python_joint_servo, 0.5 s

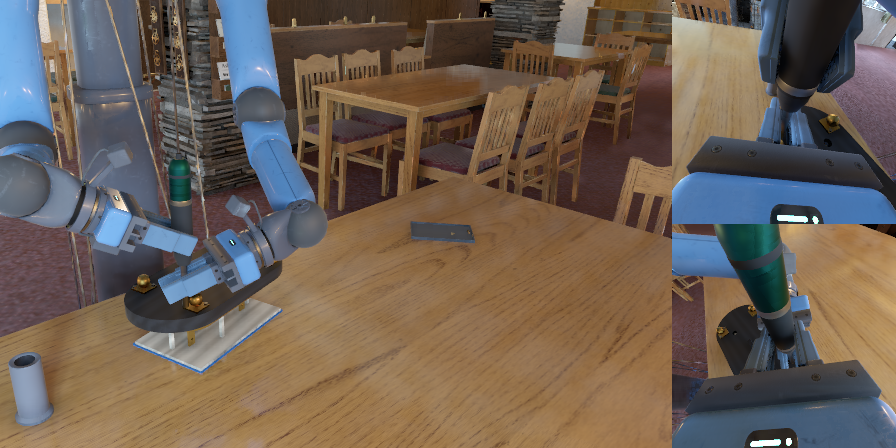R joints 12 12 91 63 -100 102, 527 -108 216, 11 87 -48, 99 -14 -3, 30. L joints -16 26 50 74 -79 81, 522 -128 139, -14 -94 -30, -99 13 3, 14. Torso joints 724. Base. Camera 1291 -403 573, -74 55 -38, 58 81 3
right.servo_j([0.204, 0.217, 1.595, 1.106, -1.750, 1.782])
right.gripper.move(0.030)
left.servo_j([-0.278, 0.454, 0.876, 1.287, -1.375, 1.408])
left.gripper.move(0.014)
torso.move(0.724)
base.move(0.000, 0.000, 0.000)

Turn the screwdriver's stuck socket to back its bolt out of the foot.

right.servo_j([0.197, 0.216, 1.608, 1.093, -1.755, 1.792])
right.gripper.move(0.000)
left.servo_j([-0.281, 0.410, 0.942, 1.304, -1.330, 1.443])
left.gripper.move(0.000)
